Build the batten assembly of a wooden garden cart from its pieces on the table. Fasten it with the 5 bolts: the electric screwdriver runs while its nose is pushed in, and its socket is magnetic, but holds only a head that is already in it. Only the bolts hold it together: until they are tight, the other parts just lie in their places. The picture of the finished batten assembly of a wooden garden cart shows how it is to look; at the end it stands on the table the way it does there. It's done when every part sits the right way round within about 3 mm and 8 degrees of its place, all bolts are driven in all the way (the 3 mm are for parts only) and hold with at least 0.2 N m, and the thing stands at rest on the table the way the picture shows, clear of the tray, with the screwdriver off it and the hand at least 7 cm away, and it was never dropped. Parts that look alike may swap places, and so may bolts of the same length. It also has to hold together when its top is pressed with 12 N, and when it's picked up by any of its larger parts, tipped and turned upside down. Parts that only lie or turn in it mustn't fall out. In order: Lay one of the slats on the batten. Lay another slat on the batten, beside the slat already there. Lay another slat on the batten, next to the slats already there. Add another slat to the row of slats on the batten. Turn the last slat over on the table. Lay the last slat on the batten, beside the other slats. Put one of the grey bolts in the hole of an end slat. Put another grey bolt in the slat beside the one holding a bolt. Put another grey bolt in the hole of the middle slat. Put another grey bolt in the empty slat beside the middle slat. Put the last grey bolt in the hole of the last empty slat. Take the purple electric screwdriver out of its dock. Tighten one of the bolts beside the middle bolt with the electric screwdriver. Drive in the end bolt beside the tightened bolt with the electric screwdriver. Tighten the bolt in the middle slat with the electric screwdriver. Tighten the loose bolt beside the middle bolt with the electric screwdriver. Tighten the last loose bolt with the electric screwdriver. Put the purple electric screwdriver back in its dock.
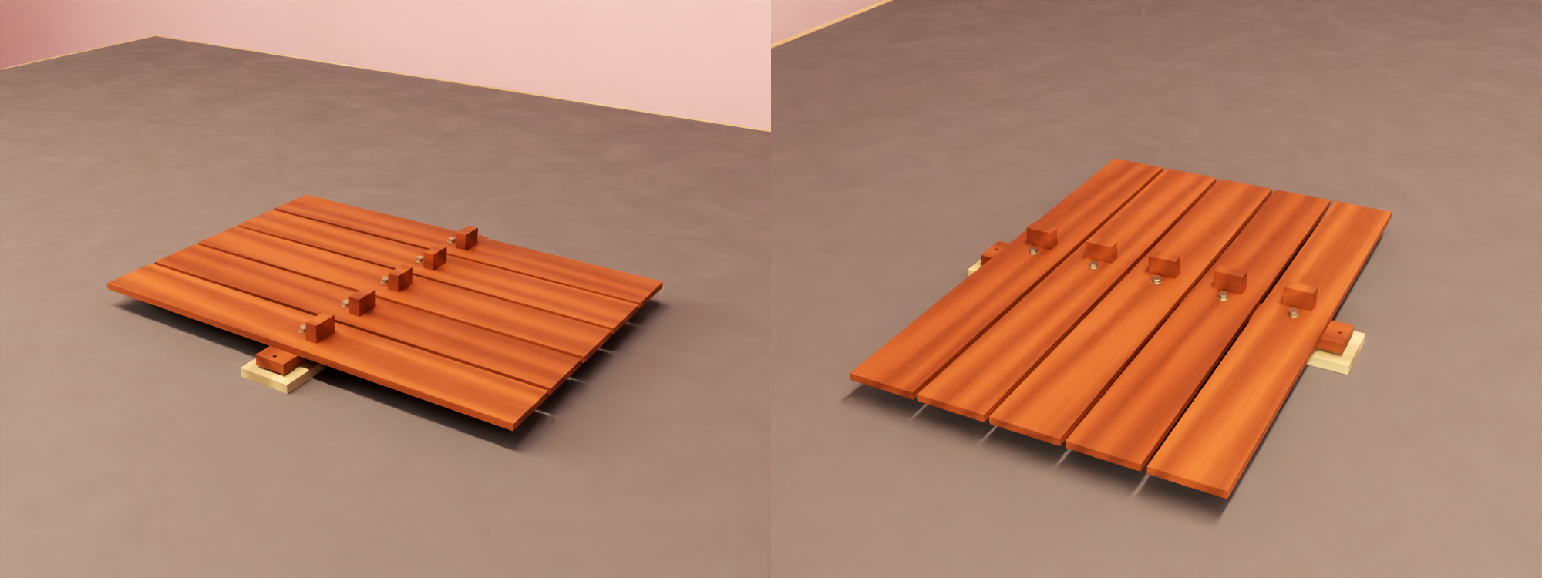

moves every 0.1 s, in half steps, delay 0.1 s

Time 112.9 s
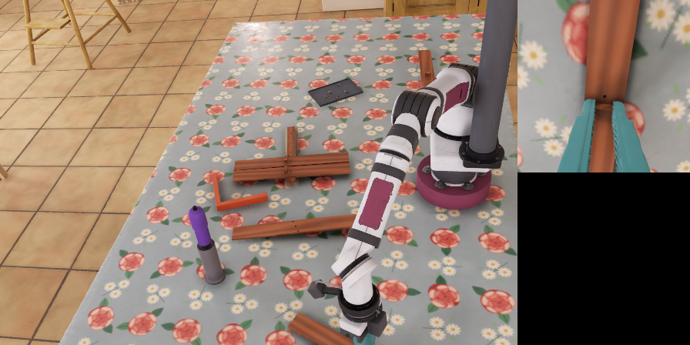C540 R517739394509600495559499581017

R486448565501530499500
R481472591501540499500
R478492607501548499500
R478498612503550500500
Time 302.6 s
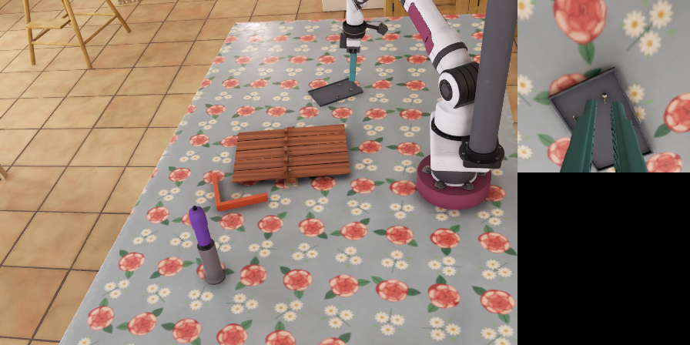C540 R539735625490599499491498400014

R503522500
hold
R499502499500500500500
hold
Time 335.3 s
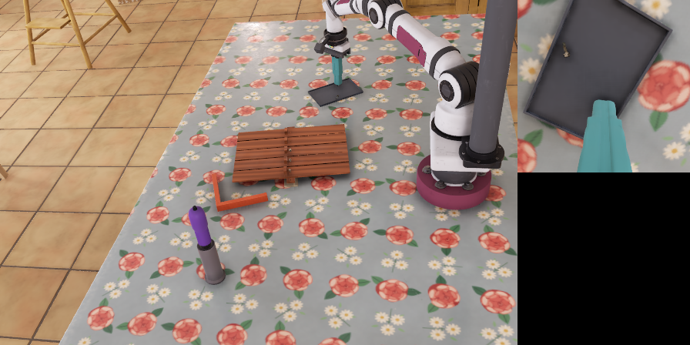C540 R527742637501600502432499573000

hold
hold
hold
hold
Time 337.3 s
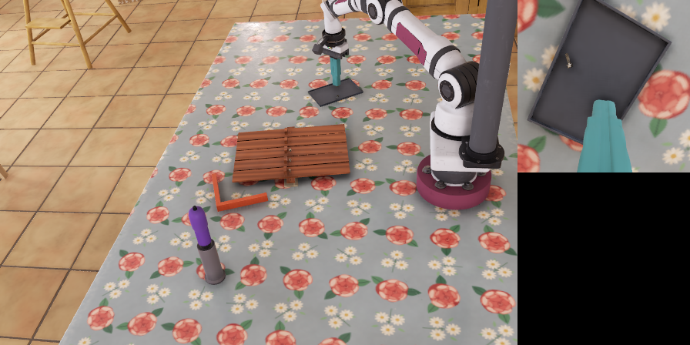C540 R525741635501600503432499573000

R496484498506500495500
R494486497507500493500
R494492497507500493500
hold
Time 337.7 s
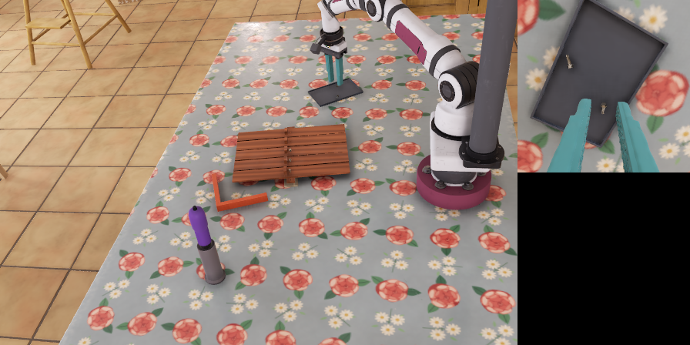C540 R524738634504600507432498573026

hold
hold
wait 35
R500500500500500500488
hold
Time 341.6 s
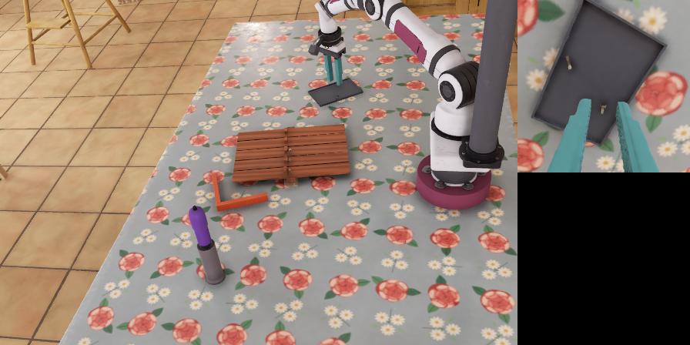C540 R524738634505600508432498573026

hold
hold
R501508501
R504522504499504499500
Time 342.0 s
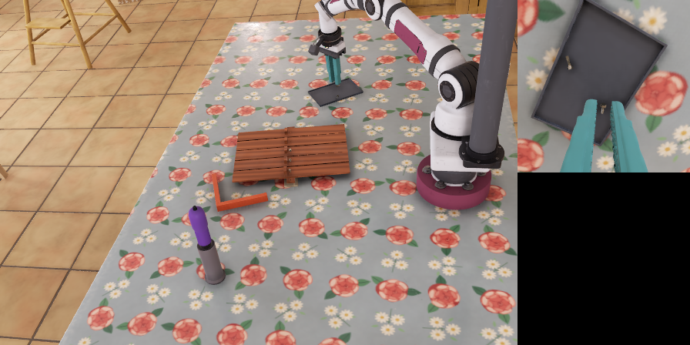C540 R524739634505600508432498573014

R505530506
R504526504
R503518503
hold
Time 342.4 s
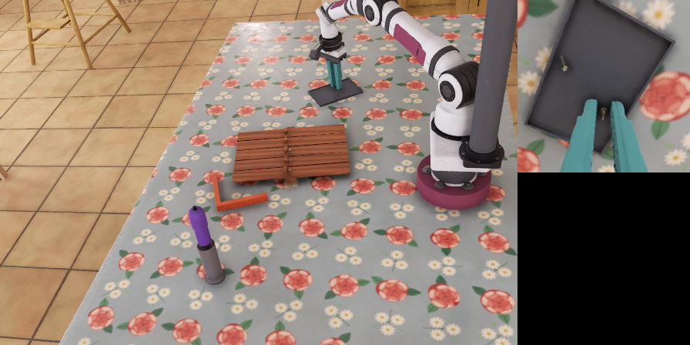C540 R525744635506600507433499574014

hold
R500504500500502500486
hold
hold
hold
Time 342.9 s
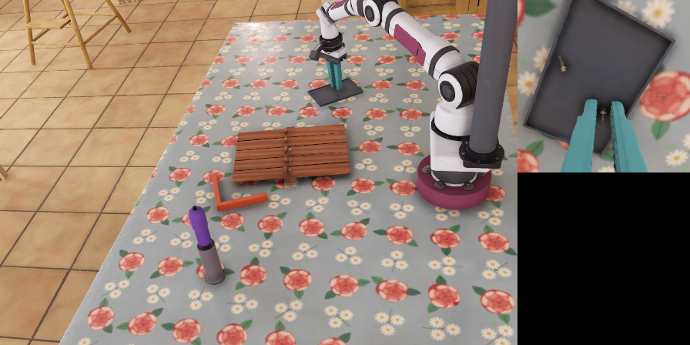C540 R525744635506600507434499575008

hold
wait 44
R501496499
R501474499
R496450490498502504500
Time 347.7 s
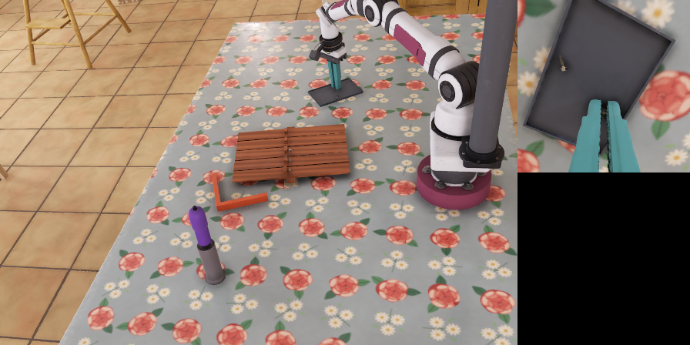C540 R525742635506600507434499575006

R483440467490510512500
R468446442481516523500
R457464423473522533500
R451478412470528538500
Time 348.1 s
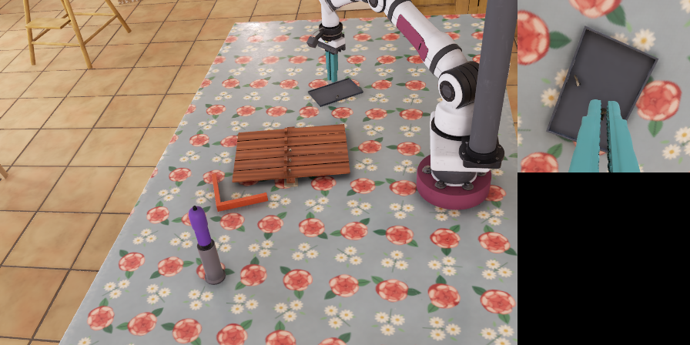C540 R520731625492600497442498581006

R449486409471530543500
R449486406473528544500
R449486406475528547500
R450486407478528547500
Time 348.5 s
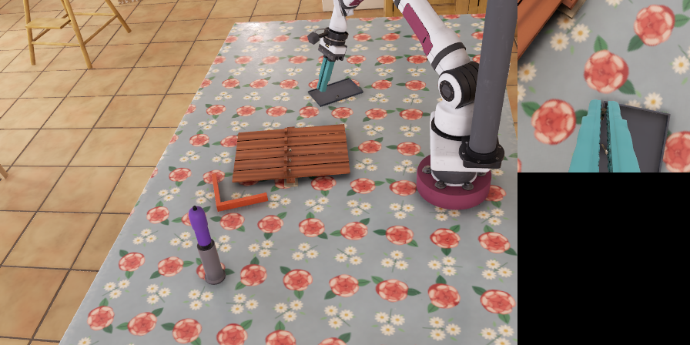C540 R510729606461591485460498592006

R453486410480528546500
R456486410482526546500
R456488410485526546500
R456490413488526546500
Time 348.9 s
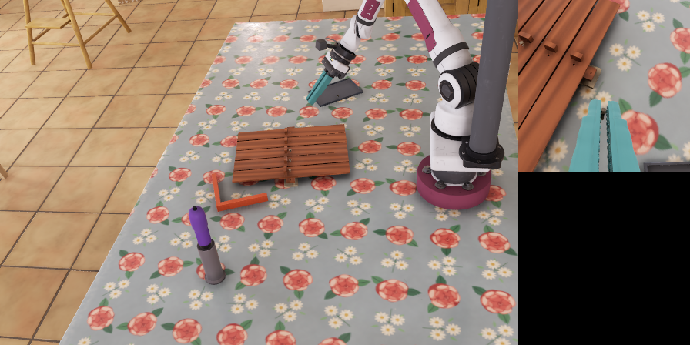C540 R501726588432572486479499598006

R456490413489526548500
R458494413492526548500
R458500419497526544500
R462512432500522538500
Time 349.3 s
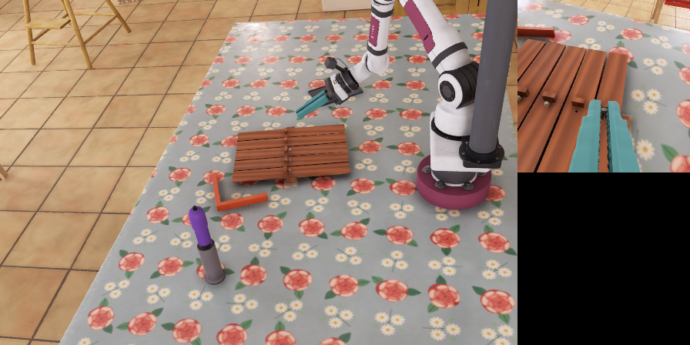C540 R492725571411546498498500600006

R468532456500516527500
R476544476499508514500
R483542491
R489532497
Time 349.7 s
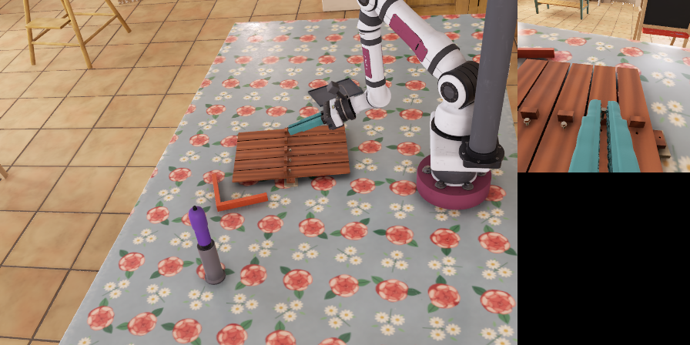C540 R487733565406535505505500600006

hold
hold
R500500500
hold
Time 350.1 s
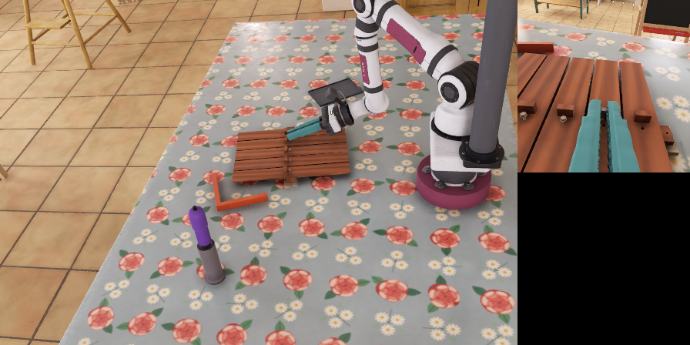C540 R486735565407535505505500600006

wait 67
R501502501
R503506503
R503508503
R501508501
R500506500
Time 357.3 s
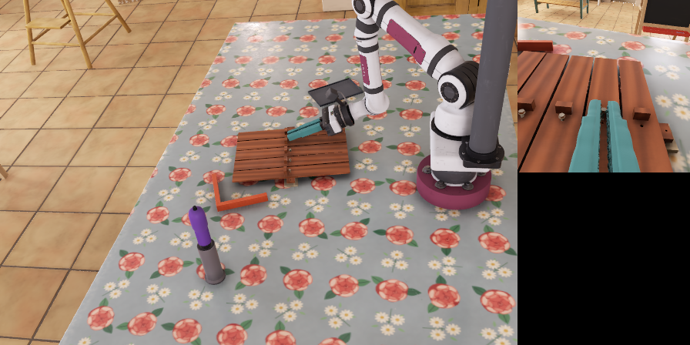C540 R486736565407535505505500600006

R500504500
hold
R500502500
hold
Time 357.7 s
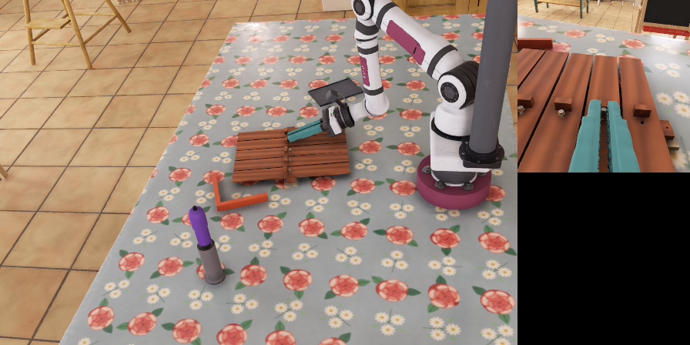C540 R486737565407535505505500600006

hold
R500502500
hold
R499502501
R500502500
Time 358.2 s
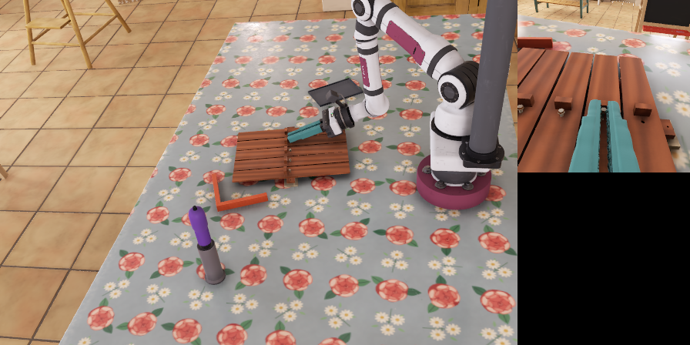C540 R486737565407535505505500600006

hold
hold
hold
hold
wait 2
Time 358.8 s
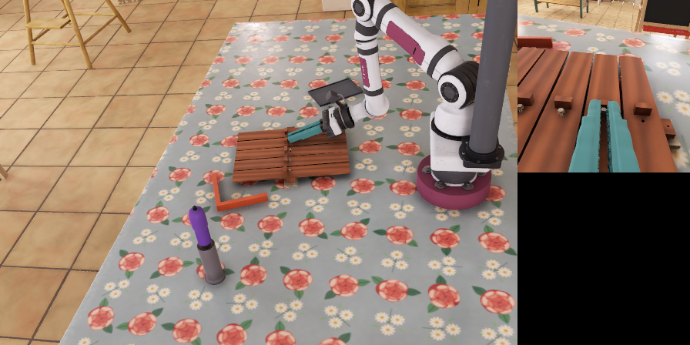C540 R486737565407535505505500600006

hold
hold
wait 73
R500504500
R500506500501500501515
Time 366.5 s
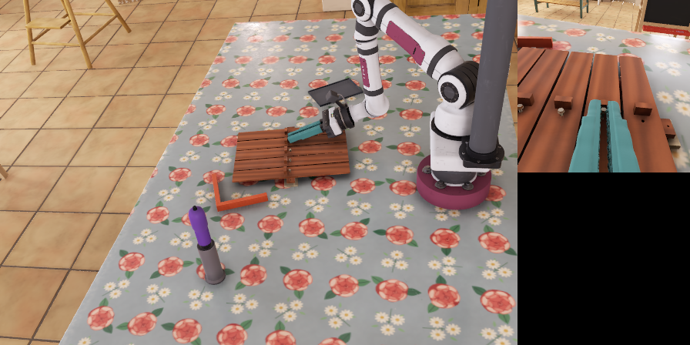C540 R486738565407535505505500600006

R500504500501500501507
hold
hold
hold
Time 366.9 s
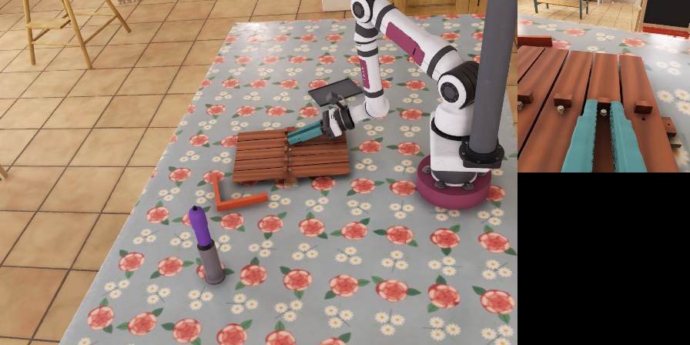C540 R486738565406535505505500600013

hold
R503496500
R518482499
R534464501501500499500
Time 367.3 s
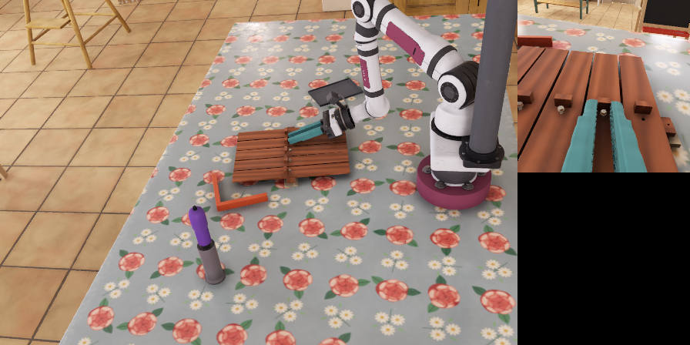C540 R488737565406535505505499600013

R539442507508494500500
R537432517524484502500
R537452534551468505500
R533480548572456507487
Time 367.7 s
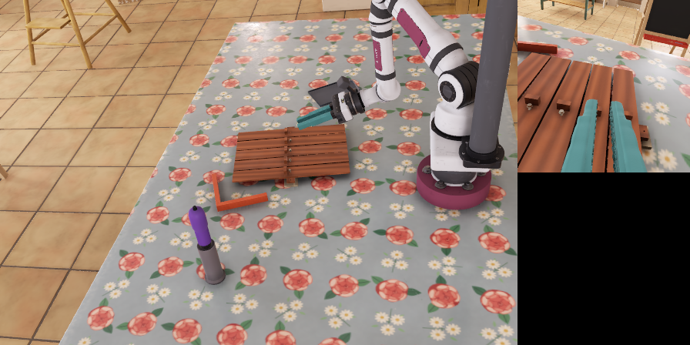C540 R495725569406533501495481598013

R530500554583448508500
R529506549586448505500
R528506548585448504500
R526506546583446502500
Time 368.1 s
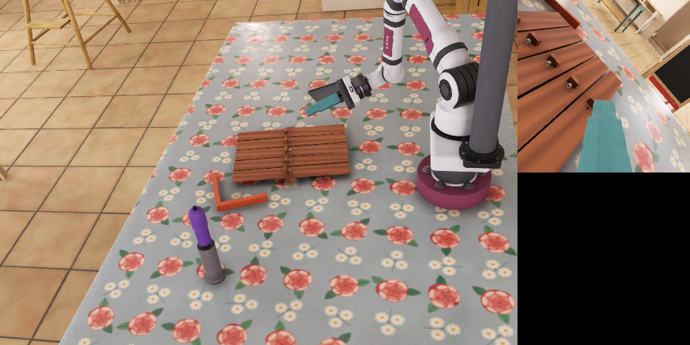C540 R501725579407533486465430563000

R524508543582446501500
R524508541582444501500
R524508541581442499500
R522506542579440498500
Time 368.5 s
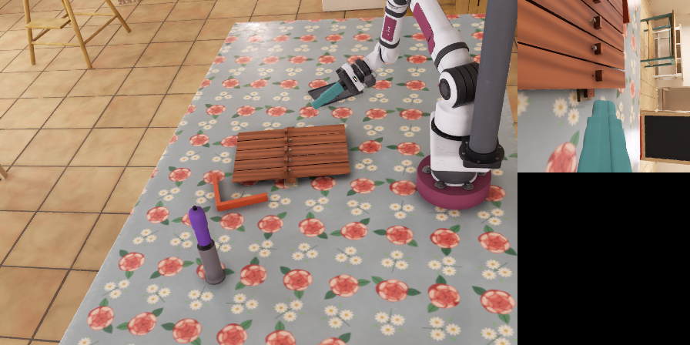C540 R506726586415545472454412497000

R522506542577440498500
R522508542575436496500
R524508541574434495500
R524506541570432493500
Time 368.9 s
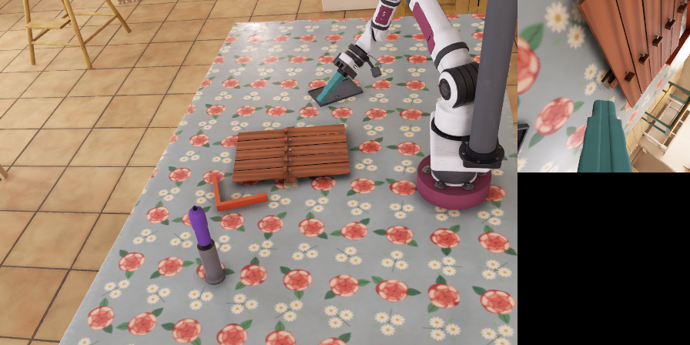C540 R511728594431564466469432434000

R525506542567428490500
R524508543564426490500
R524508543560424488500
R524506543557422485500
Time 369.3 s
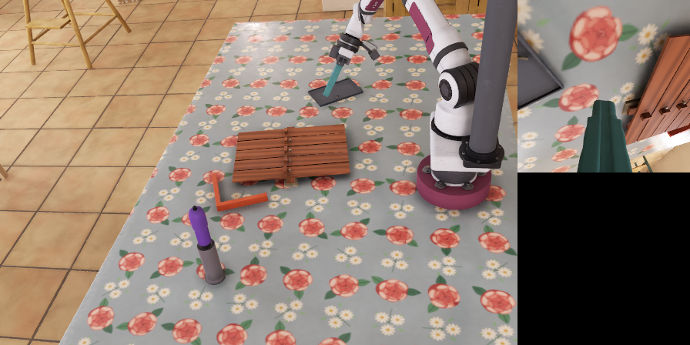C540 R517730603454583469510471405000

R525506545555418483500
R525508545550416481500
R525510545545414478500
R525512542541414476500
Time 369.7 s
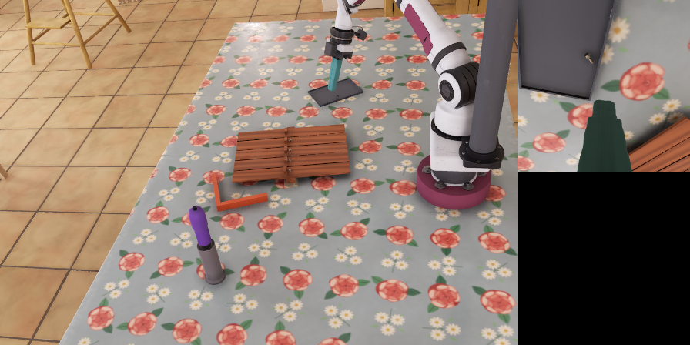C540 R523731612481596482562498422000

R522522539532422476500
R518532532526436478500
R511544517515462486500
R504546504506486495500
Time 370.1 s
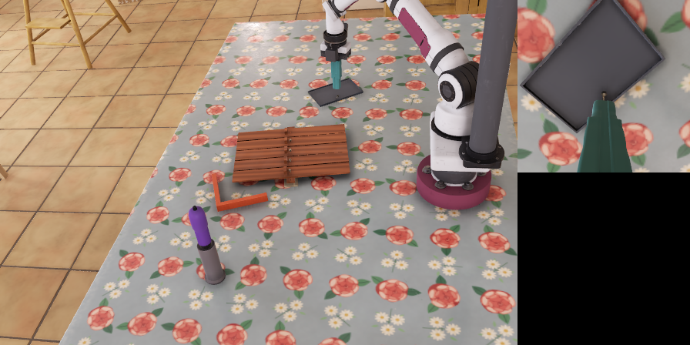C540 R527737619499600496590499457000

R500538500501498499500
R499522499
hold
hold
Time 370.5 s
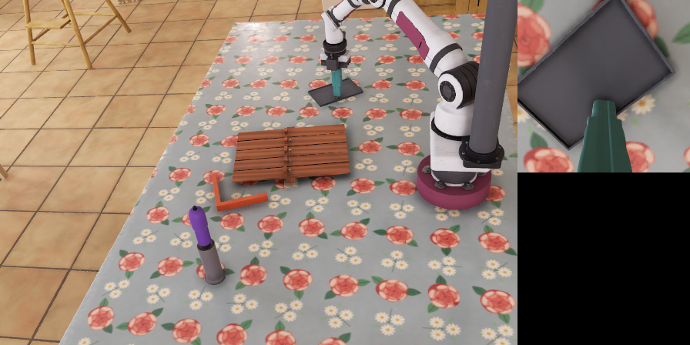C540 R527742620500600497591499458000

hold
R501504499
hold
hold
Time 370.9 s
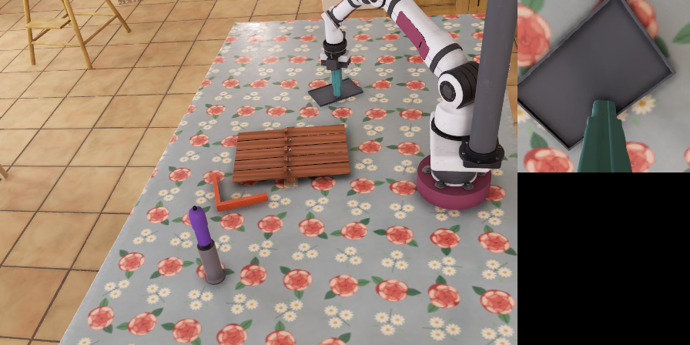C540 R527742620500600497591499458000

hold
R501504501
R504504507
R505504512
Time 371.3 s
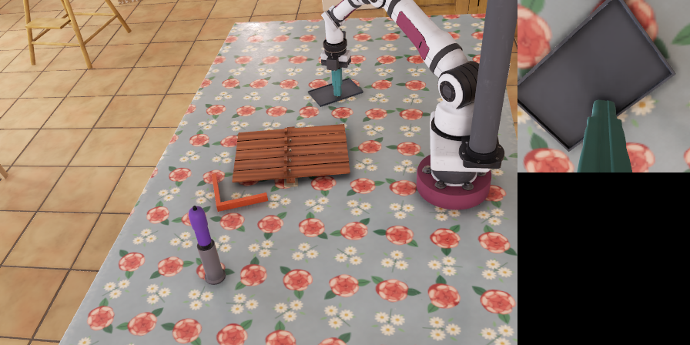C540 R527742620500600497591499458000

R507504513
R504498507
R504492502
R501490499
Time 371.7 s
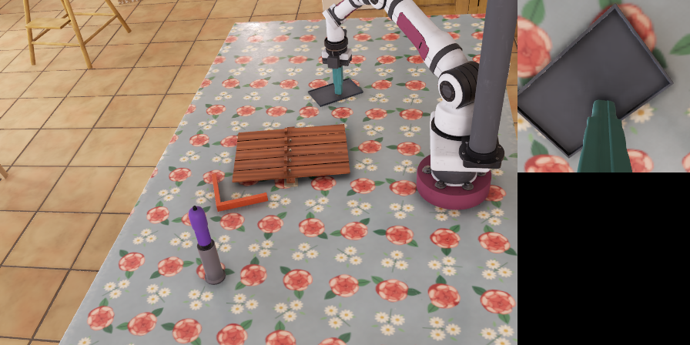C540 R528741622500600497591499458000

hold
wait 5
R500498500500500500526
R500492503496500501500
R501486504491500502500
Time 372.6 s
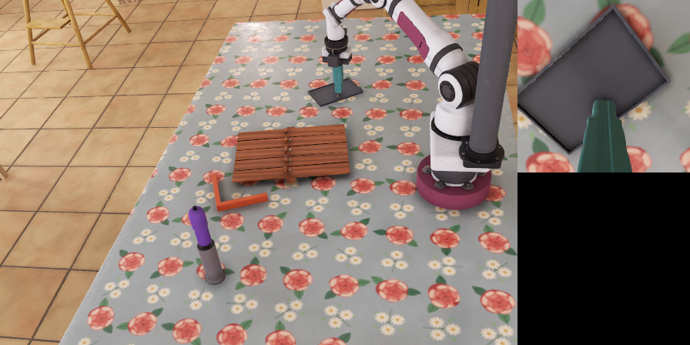C540 R528740622500600497591499458000

R503488503490500504500
R503494503493500504500
hold
R499498501499500501500
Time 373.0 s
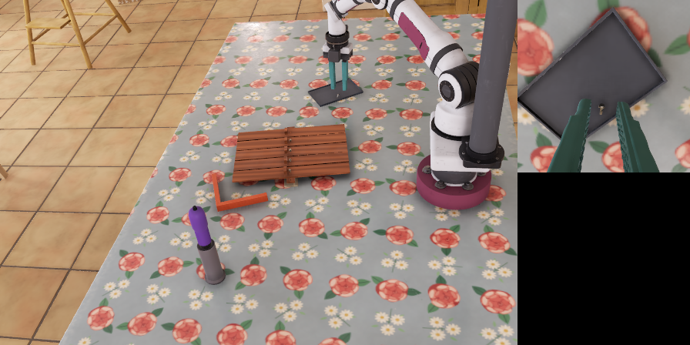C540 R528738623497600491591499458026

hold
R500500500
hold
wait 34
R500500500500500500488
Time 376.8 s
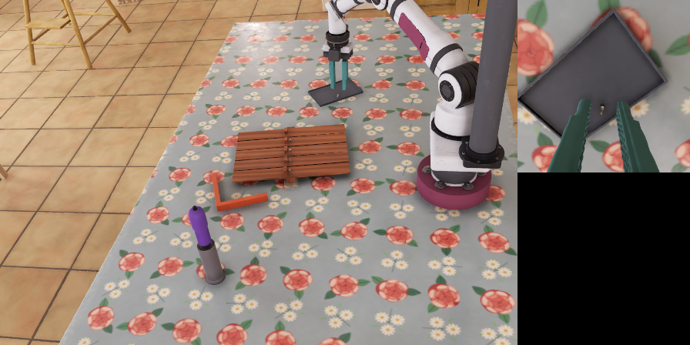C540 R528738623497600491591499458026

hold
hold
hold
R499508499500504500500
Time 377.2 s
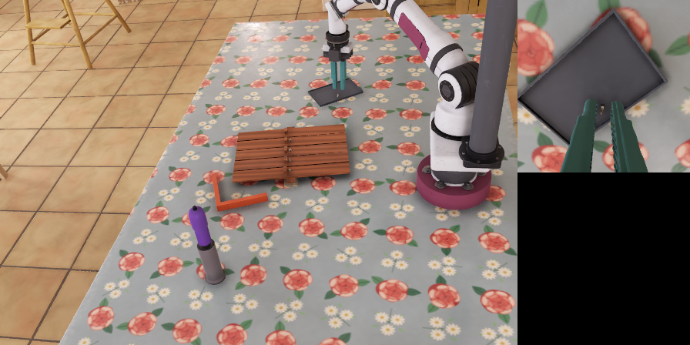C540 R528738623497600491591499458014

R497522494500510500500
R496528493500510500500
R497526494500506500500
R499516499
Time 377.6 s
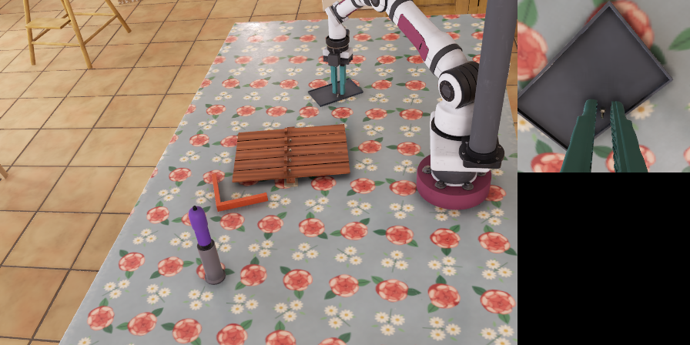C540 R528743622497599490588498453014

hold
R500502500500500500486
hold
hold
R500502500
